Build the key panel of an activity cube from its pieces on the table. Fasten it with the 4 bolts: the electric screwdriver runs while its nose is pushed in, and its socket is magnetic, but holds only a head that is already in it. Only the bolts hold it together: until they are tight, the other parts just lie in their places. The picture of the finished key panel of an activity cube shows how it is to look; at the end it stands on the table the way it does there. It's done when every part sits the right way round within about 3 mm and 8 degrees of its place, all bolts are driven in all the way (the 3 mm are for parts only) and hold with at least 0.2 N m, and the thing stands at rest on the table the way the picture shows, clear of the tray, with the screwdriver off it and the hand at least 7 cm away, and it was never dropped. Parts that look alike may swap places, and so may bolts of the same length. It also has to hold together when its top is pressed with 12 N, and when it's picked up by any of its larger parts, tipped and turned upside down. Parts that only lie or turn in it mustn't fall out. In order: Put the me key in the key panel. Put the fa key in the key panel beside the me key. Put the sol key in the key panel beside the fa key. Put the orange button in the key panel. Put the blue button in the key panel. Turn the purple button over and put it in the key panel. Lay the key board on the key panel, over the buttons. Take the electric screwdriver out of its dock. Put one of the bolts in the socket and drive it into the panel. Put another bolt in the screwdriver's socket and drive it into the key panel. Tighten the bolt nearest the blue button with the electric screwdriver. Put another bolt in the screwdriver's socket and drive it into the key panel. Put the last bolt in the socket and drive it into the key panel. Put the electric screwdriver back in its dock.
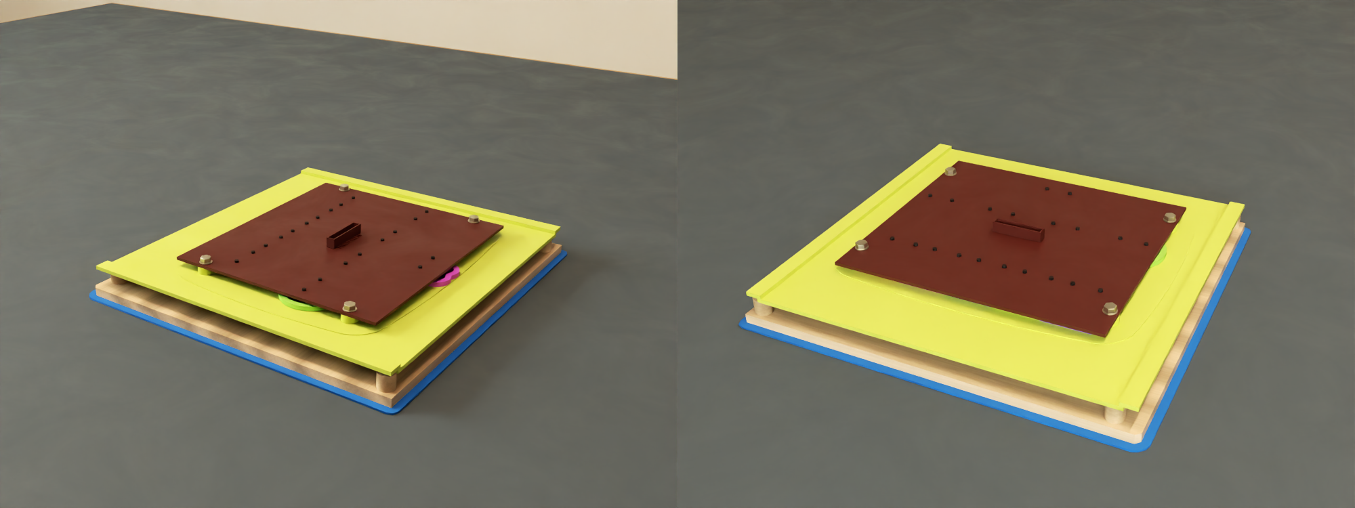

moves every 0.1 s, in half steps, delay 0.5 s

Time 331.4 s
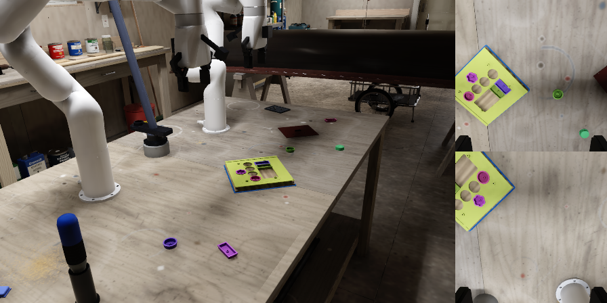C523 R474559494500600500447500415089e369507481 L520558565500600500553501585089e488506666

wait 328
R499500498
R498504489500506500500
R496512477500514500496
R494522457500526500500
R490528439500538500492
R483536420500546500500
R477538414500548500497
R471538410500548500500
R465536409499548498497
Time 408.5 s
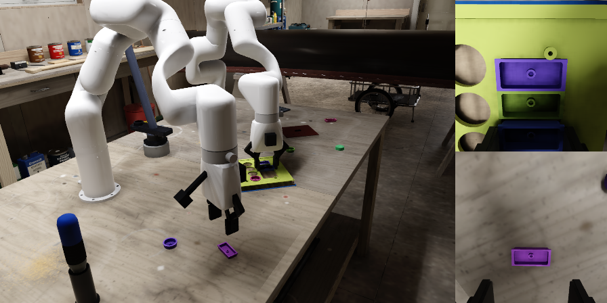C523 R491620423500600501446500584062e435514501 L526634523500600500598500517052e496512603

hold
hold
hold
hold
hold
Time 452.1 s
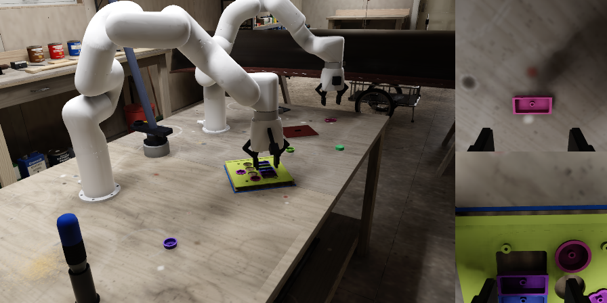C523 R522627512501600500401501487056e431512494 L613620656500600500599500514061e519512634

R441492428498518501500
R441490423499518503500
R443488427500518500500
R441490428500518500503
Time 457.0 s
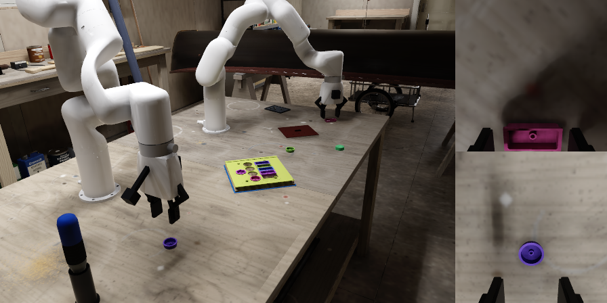C523 R457619431500600500415500553045e396501496 L613637656500600500599500515061e527518633

hold
hold
hold
hold
hold
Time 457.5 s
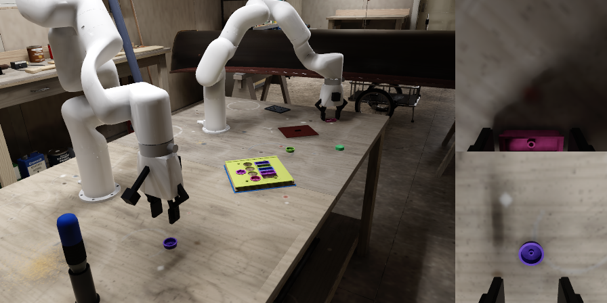C523 R457619431500600500415500553045e396501496 L613638656500600500599500515061e528519633

hold
L500500500500500500483
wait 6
L500500500500500500490
hold
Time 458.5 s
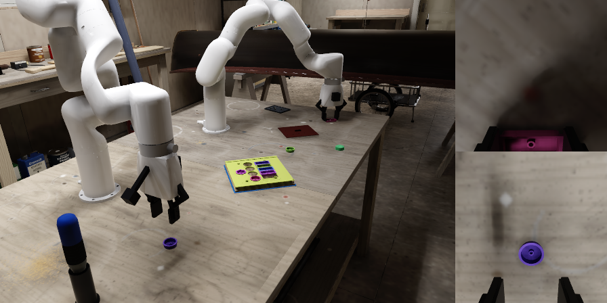C523 R457619431500600500415500553045e396501496 L613638656500600500599500515052e528519633

hold
hold
hold
hold
hold
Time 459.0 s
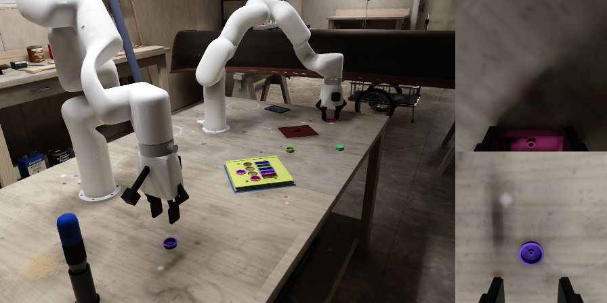C523 R457619431500600500415500553045e396501496 L613638656500600500599500515052e528519633

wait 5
L500494500
L500484500
L497472495500504500500
L490468483500510500500
L479472464500522500500
L469478446500532500500
L459486429500542500500
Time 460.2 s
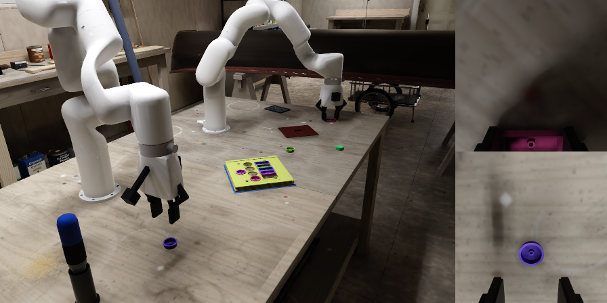C523 R457619431500600500415500553045e396501496 L613637656500600500599500515052e527518633

L451492420500550500500
L448498415501554502500
L449498414501554502500
L449498414498554501500
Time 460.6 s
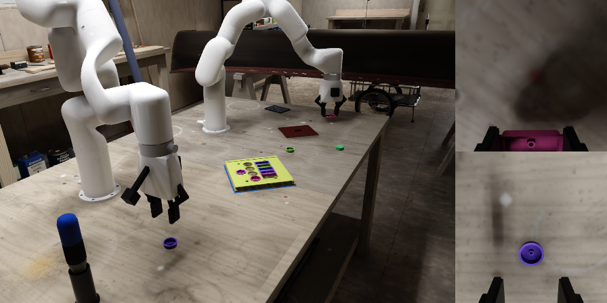C523 R457619431500600500415500553045e396501496 L610631650501600500600499503052e521513633

L449496414498552501500
L448496412500552500500
L451494413500552500500
L448498415500554500500
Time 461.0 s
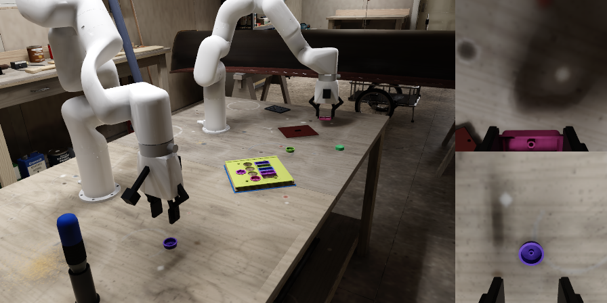C523 R457619431500600500415500553045e396501496 L600629633500600500594500467052e512508631

L448500415500552500500
L447500413498554501500
L449496414498554501500
L450496415500552500500
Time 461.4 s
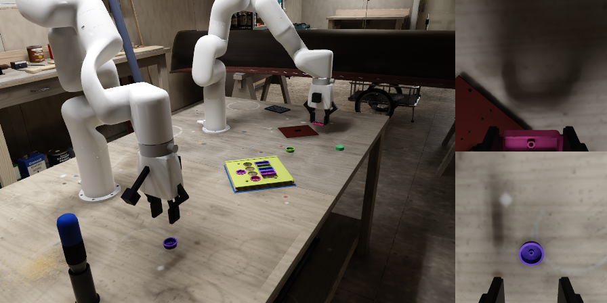C523 R457619431500600500415500553045e396501496 L589629615500600500574500433052e505505631

L448498412500554500500
L450498415500552500500
L450498415500552500500
L448498412500552500500
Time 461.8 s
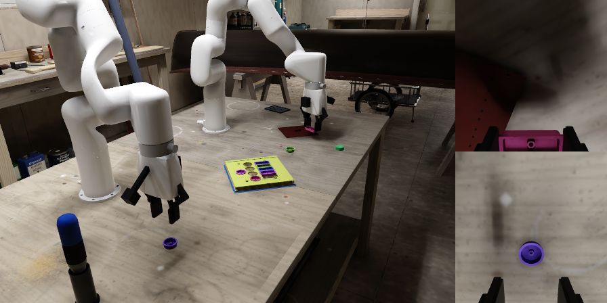C523 R457619431500600500415500553045e396501496 L578628596500600499543499410052e500504629

L451498413500552500500
L452496414500552500500
L447496413501554502500
L450496415500552500500
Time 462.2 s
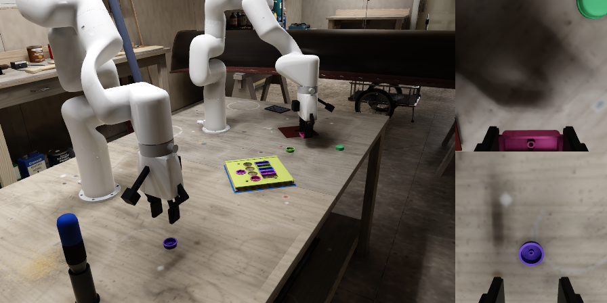C523 R457619431500600500415500553045e396501496 L567628578500600499504499400052e498504626

L449498414498554501500
L448496412498554501500
L450496415500552500500
L449496414500552500500
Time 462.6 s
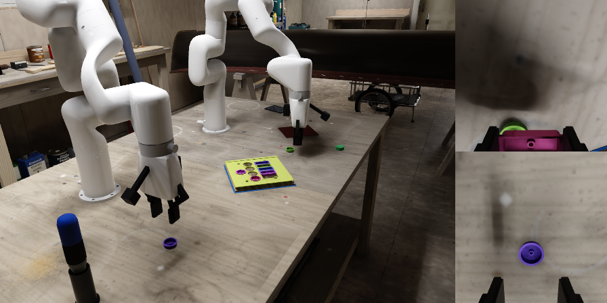C523 R457619431500600500415500553045e396501496 L556627559500600500465500406052e498505622

L448498412500554500500
L452496414499552498500
L451498417500550500500e518524464
L455504427500544500500
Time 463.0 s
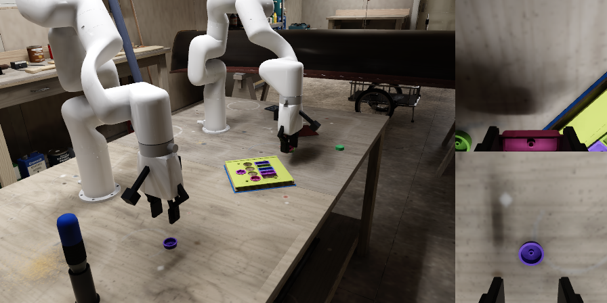C523 R457619431500600500415500553045e396501496 L545626541499600500432499427052e500508615

L468514445500534500500
L478522462498524501500
L486524476497514499500
L498522492
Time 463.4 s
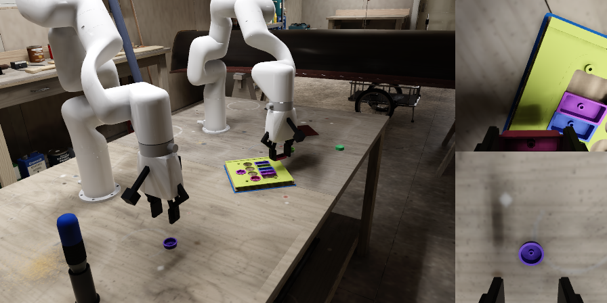C523 R457619431500600500415500553045e396501496 L534626522500600500409500459052e503512607

L499514498
L500506500500500500500
hold
L500500500
